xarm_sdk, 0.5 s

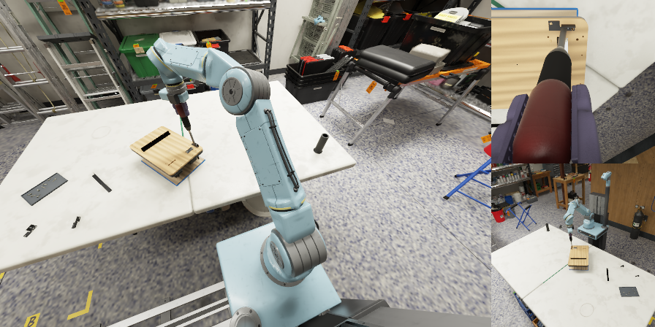R 632 192 284, -6 -5 -100, -64 -76 7, 34. Base. Camera 11 159 673, 59 -21 -78, -34 -94 0
arm.set_servo_cartesian([632.1, 192.2, 283.6, 175.8, 1.0, -40.1])
arm.set_gripper_position(399)
base.move(0.0, 0.0, 0.0)

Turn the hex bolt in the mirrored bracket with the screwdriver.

arm.set_servo_cartesian([632.8, 188.2, 283.5, 176.9, 2.5, -40.0])
arm.set_gripper_position(295)
